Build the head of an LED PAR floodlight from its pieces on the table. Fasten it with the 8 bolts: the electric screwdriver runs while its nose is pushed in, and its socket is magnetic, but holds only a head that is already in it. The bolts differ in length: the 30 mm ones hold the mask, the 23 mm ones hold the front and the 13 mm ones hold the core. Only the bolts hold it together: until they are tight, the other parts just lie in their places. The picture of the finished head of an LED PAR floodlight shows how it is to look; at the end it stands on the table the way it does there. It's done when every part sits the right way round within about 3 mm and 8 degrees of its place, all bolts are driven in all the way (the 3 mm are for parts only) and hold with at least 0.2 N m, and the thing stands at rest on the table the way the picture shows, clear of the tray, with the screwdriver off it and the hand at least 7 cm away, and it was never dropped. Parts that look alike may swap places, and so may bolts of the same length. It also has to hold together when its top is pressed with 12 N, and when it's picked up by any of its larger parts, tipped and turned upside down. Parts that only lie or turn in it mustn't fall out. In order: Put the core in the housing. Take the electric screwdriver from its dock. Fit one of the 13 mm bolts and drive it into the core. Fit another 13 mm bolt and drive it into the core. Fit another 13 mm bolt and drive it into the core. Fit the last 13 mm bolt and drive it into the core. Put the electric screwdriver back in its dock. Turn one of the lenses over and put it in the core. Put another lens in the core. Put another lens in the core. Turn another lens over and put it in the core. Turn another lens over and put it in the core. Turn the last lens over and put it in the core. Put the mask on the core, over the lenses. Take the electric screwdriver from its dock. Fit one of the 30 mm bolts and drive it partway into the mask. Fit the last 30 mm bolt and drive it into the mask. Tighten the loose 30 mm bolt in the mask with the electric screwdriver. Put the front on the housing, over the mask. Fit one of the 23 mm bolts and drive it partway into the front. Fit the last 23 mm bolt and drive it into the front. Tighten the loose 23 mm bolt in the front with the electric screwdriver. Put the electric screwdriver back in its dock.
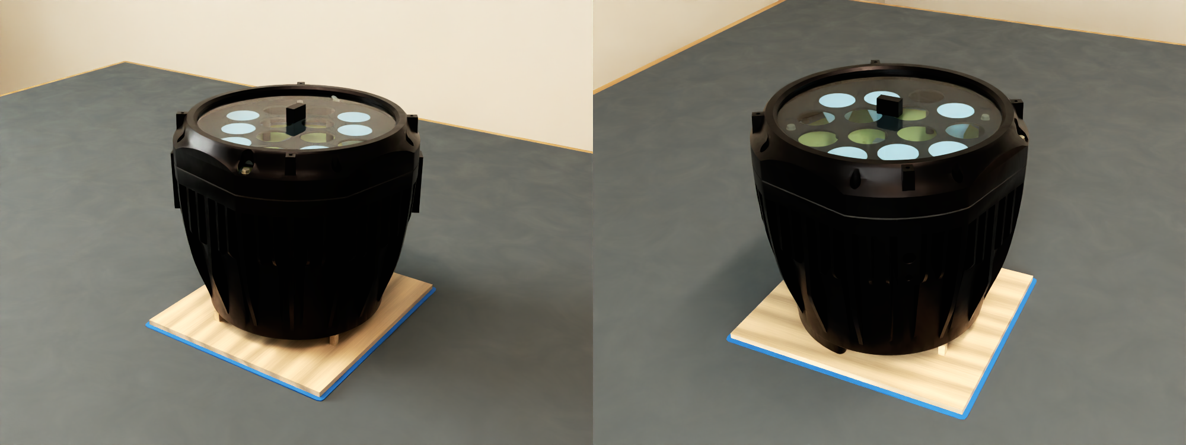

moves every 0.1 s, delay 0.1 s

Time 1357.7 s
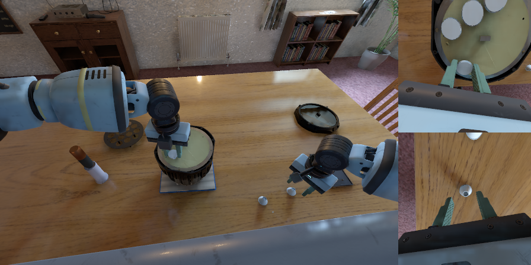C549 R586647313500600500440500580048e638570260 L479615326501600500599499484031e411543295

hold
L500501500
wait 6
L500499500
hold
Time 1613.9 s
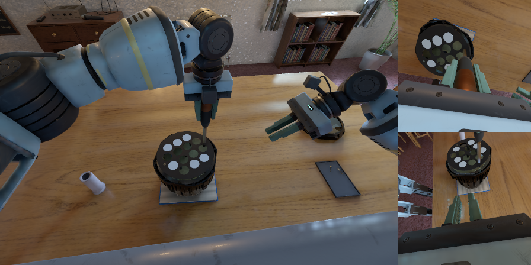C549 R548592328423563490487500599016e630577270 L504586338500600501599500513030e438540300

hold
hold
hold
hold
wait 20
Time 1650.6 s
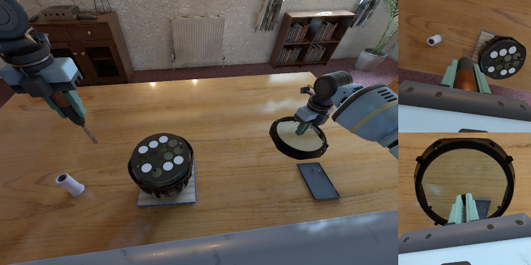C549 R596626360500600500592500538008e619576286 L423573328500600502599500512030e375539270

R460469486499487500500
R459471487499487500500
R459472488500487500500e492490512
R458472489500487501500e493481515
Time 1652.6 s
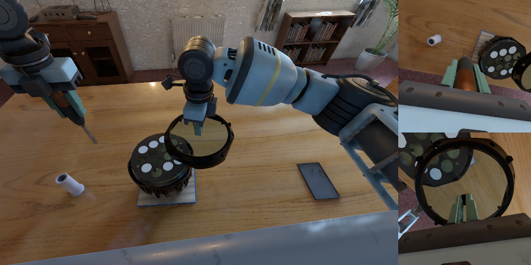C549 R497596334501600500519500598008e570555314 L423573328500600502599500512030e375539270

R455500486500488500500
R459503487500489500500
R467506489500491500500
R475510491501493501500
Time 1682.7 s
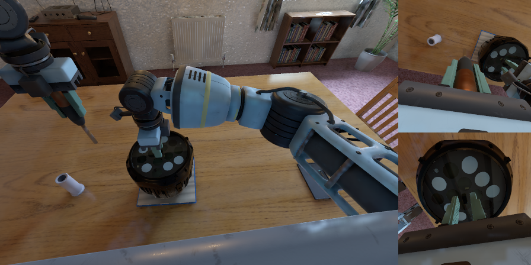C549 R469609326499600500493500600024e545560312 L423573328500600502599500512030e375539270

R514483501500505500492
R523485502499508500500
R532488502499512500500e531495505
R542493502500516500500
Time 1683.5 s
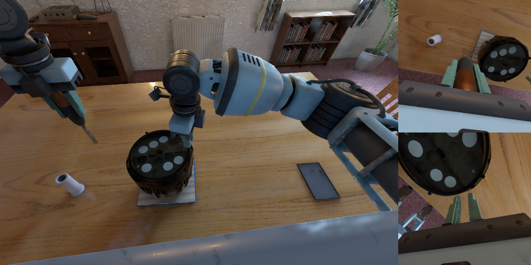C549 R495600327500600500527500596016e570558314 L423573328500600502599500512030e375539270

R551502504500519499500e547500489
R553501503499519499500
R553500503499520500500
R553501502500520500500
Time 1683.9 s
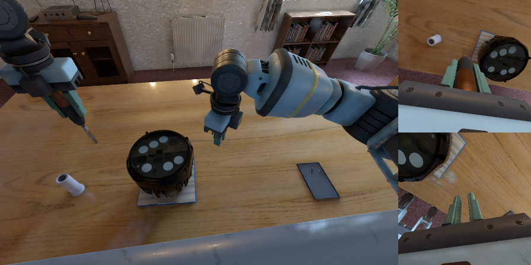C549 R518600329500600500554500584016e591559309 L423573328500600502599500512030e375539270

R552500501500519500500
R551503501499519499500
R550507502499519499500
R548512503500519500500e535498473
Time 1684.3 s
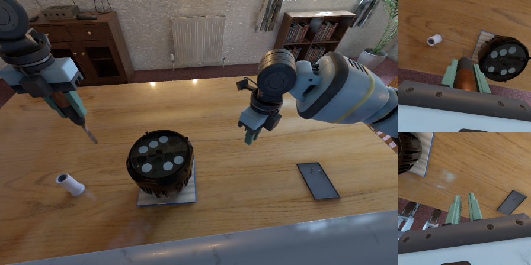C549 R541601330500600500577500564016e610559299 L423574328500600502599500512030e375539270

R546516504500519500500
R546523505500519500500
R545527505500519500500
R544529503500520499500
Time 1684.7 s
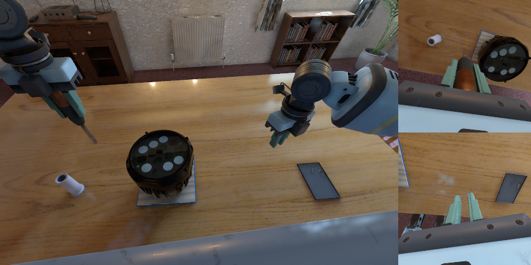C549 R562608331500600500592500539016e625559287 L423573328500600502599500512030e375539270

R543528502500520499500
R542528501500519500500
R542529501500519500500
R542530502500519500500
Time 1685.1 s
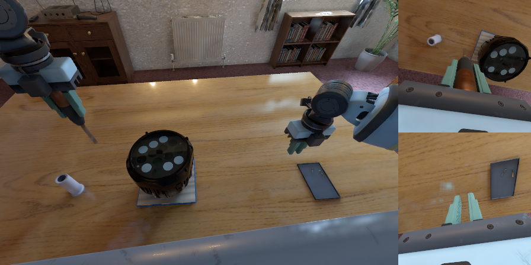C549 R581621332500600500600500510016e633560276 L423573328500600502599500512030e375539270

R543531503500519500500
R543531503500519500500e507498488
R541530503501518500500
R536525503501516499500
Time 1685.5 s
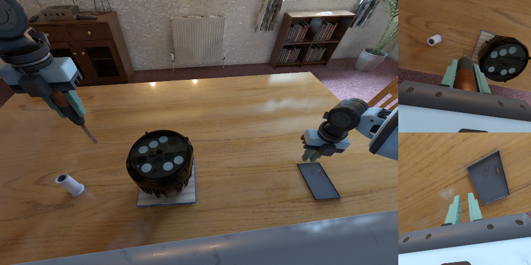C549 R600634333500600499598500480016e637560269 L423573328500600502599500512030e375539270

R530521501500513499500
R522516500500510500500
R514510499500506500500
R507504500500503500500
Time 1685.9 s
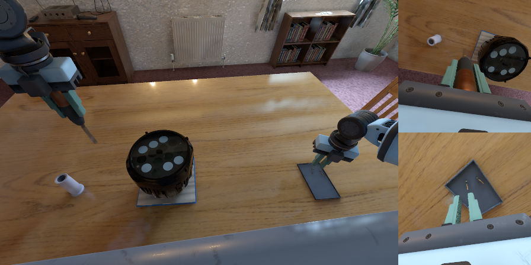C549 R613644333500600499592500461016e638561266 L423573328500600502599500512030e375539270

R502501500
hold
hold
hold
hold
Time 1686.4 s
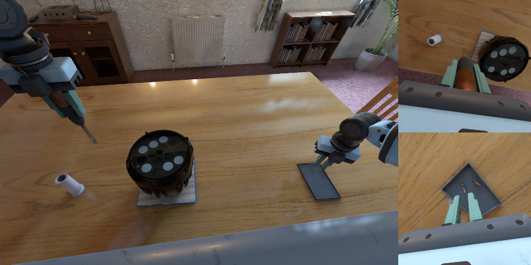C549 R615645333500600499591500458016e638561266 L423573328500600502599500512030e375539270

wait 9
R500500500500500500494
R500502500
R499505500
R499510500
R500514500
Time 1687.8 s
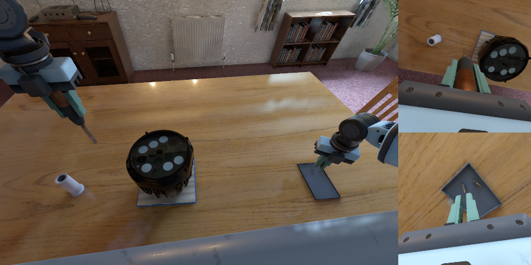C549 R615646333500600499591500458009e637562266 L423573328500600502599500512030e375539270

R500517499
R500517499
R499516499
R499513499
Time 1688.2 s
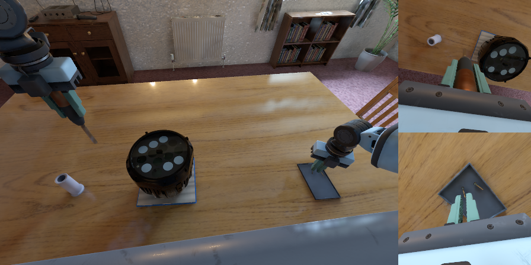C549 R615653333500600499591500458009e636565268 L423573328500600502599500512030e375539270

R500509500
R501506501
R501504501
R500503500
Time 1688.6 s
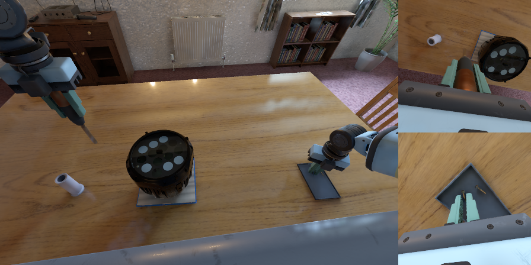C549 R615657333500600499591500458009e635567269 L423573328500600502599500512030e375539270

hold
hold
R500502500500500500491
hold
R501502499
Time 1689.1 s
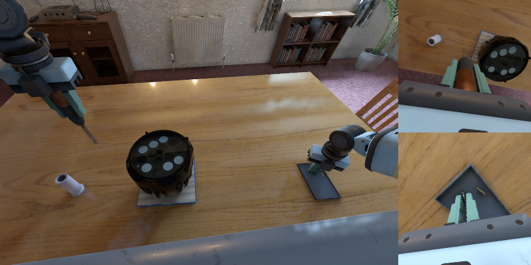C549 R614658334500600500591500458003e635567269 L423573328500600502599500512030e375539270

hold
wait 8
R501501499 L503499500
R501497499 L508498498500500498500
R499492499501498500500 L515498497500500496500
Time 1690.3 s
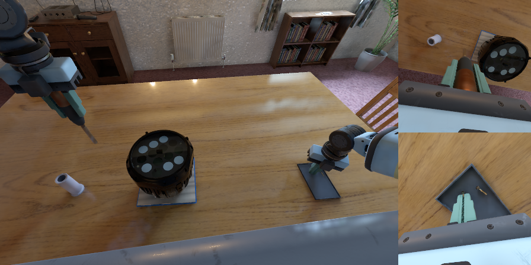C549 R615658334500600500591500458002e635567269 L423573328500600502599500512030e375539270

R493485501502495501500 L525499497501500493500
R485481500504491503500 L534499497501500491500
R475478499506486505500 L542499497501500489500
R466476499508481506500 L548499496502500487500e509504509
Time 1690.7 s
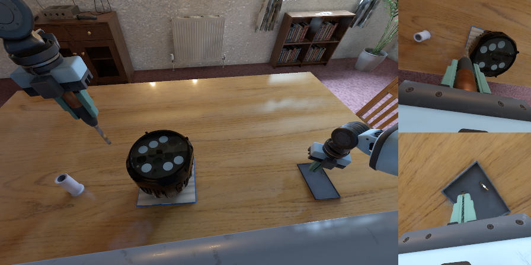C549 R611652333498600503594503465002e637564267 L433573327509600503599490512030e377541272

R458474498510476508500 L551500494502500486500
R453474497511473509500 L553499493502500485500
R449476497511472509500 L554499493501500486500
R449475498512472509500 L554498494501500486500
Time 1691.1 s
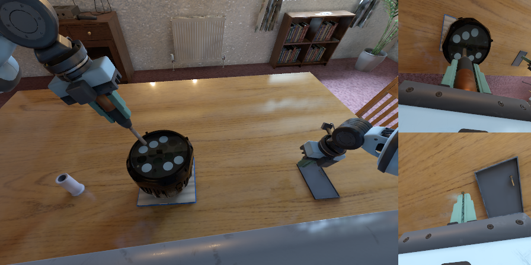C549 R593641333484598515599516501002e639561263 L455573325529595505595470512030e381544277

R450475498512472510500 L552498495502500486500e514508512
R451475497512472510500e498497505 L547498495502500487500
R450475496512472509500 L541498495501500489500
R450474495512472509500 L534497497501500491500
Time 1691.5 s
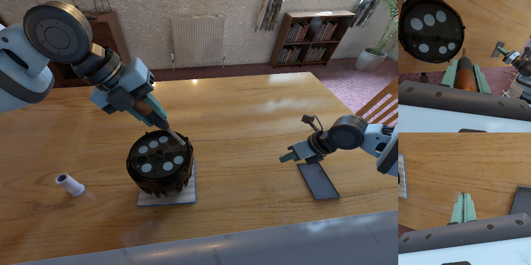C549 R571630332463591520586525546002e639560264 L478573322548588507587452511030e388548283

R450476494512472509500 L525498497501500493500
R451475494512472509500 L515498497501500496500
R451473493512472509500 L506499498500500498500
R452472493512472509500
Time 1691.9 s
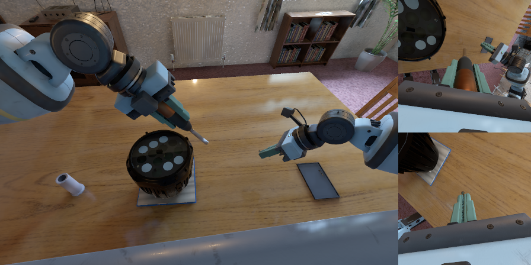C549 R549619330443581516554522581002e636562269 L489572321556582508582443510030e392551286

R452473492512472509500
R452475492511473509500e480509526
R454478492510475508500
R459481493509480507500
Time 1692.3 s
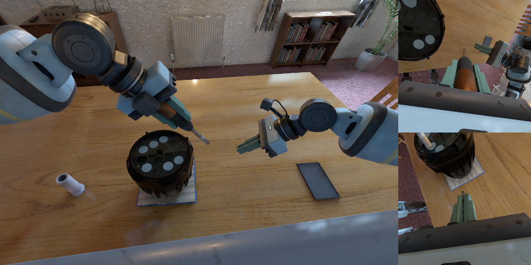C549 R527608327429570502513511599002e629567279 L490572321557582508581443511030e392551286

R469486494507486505500
R479490496504490503500
R486494498502495502500
R492497499
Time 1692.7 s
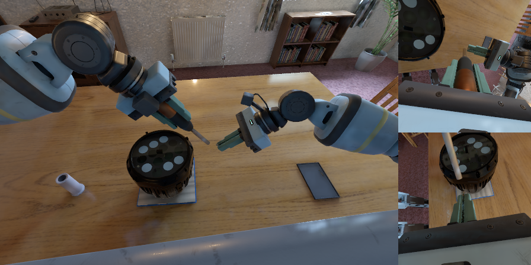C549 R513601324425565491489501599002e620570288 L490572321557582508581443510030e392551286

R497499500500500500500
L500499500
hold
hold
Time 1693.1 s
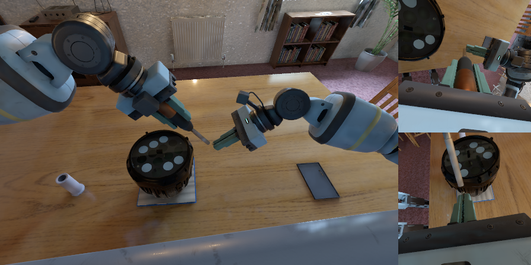C549 R511600324424565490487500599002e619571289 L490572321557582508581443511030e392551286

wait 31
R499500499
R496500499
R493500499
R493499499
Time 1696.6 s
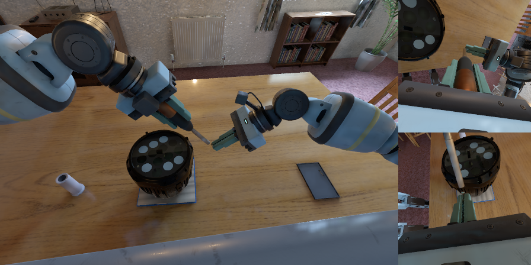C549 R510600324424565490487500599002e618571289 L490572321557582508581443510030e392551286

R495498499
R498497499
R499497499
R499496499
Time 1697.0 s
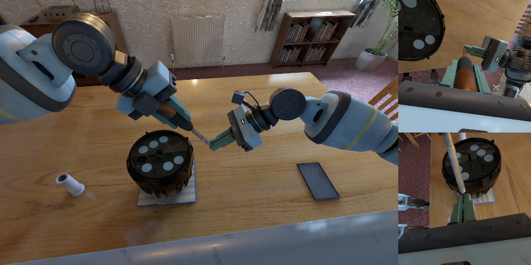C549 R508599323424565490487500599002e617571291 L490572321557582508581443510030e392551286

R499497499
R499497501
R499498502
hold
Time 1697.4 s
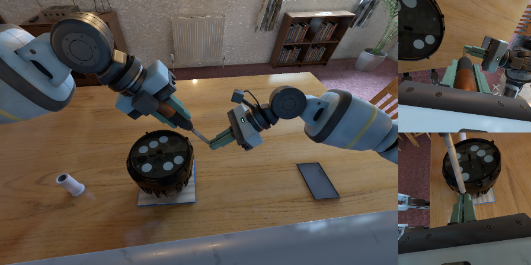C549 R508599323425565490487500599002e617571291 L490572321557582508581442510030e392551286

hold
R499499500
R499499499
R500499499
hold
R501500500
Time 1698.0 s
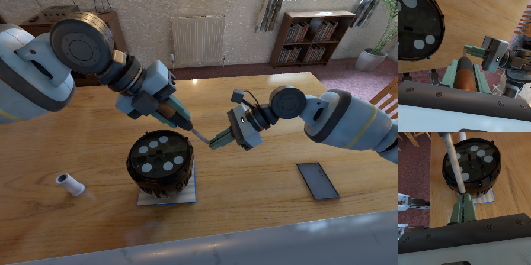C549 R508599323425565490487500599002e617571291 L490572321557582508581442510030e392551286

hold
R500499500
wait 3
R499500500
hold
R499499500
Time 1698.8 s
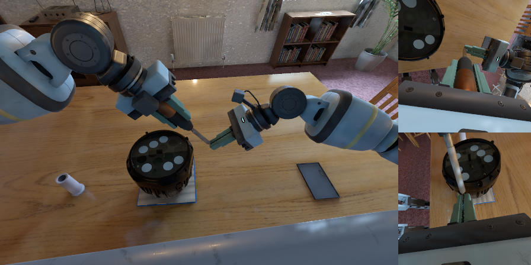C549 R508599323425565490487500599002e617571291 L490572321557582508581443510030e392551286

R500498501
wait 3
R499499500
hold
hold
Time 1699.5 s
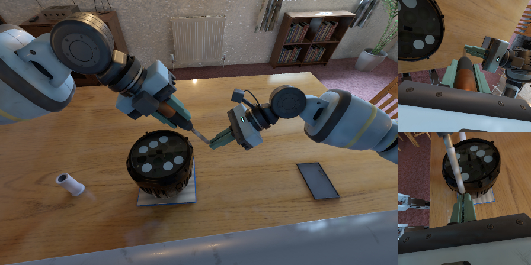C549 R508599324425565490487500599002e617571291 L490572321557582508581442510030e392551286

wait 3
R499498500
R499497499
R497495499
R496493499e499495504
R495492499
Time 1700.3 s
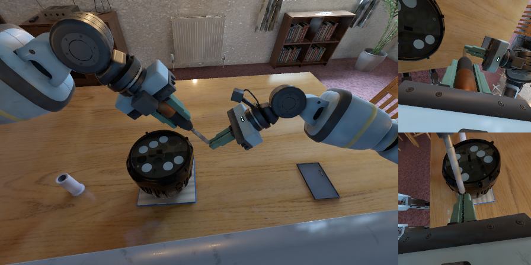C549 R508598323425565490488500599002e616571291 L490571321557582508581442510030e392551286

R496492499
R497494499
hold
hold
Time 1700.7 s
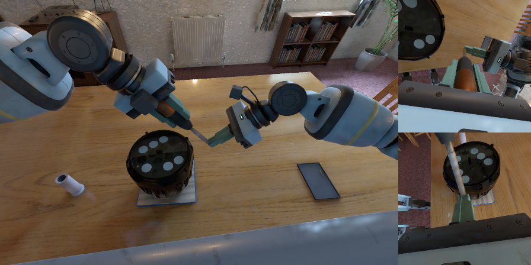C549 R507596323425566491488500599000e616569292 L489571320557582508581442511030e392550285

R498497499
R499498499
R500501499
R501503500
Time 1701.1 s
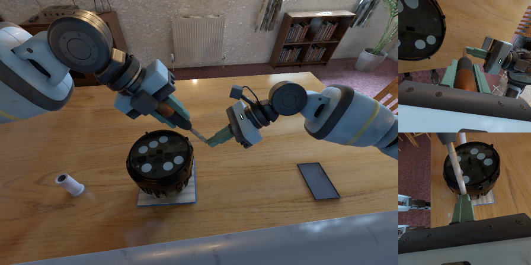C549 R507596323425566491488500599000e616569292 L489571321556582508582443511030e392550286

R500500500500500500500 L500499500500500500500
hold
hold
hold
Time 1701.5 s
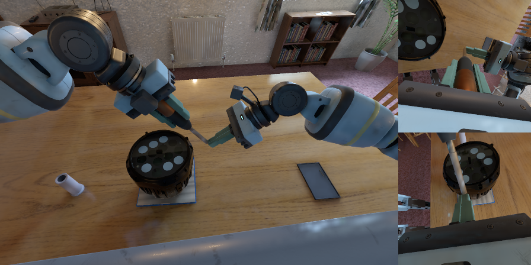C549 R507596323425565491488500599000e616569292 L489571321556583508582444511030e392550286

hold
hold
R500499500500500500516
hold
hold
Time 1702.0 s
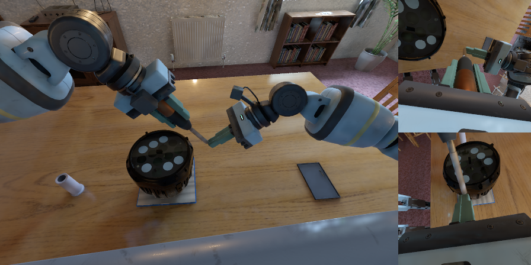C549 R507596323425566491488500599000e616569292 L489571321556583508582444511030e392550286

R500500500
R501500500
R503498500
R507496500
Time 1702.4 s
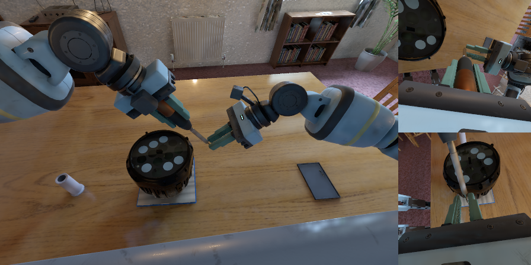C549 R507596323425565491488500599016e616569292 L489571321556583508582444511030e392550286

R510494501
R513492502
R513492502
R512493501
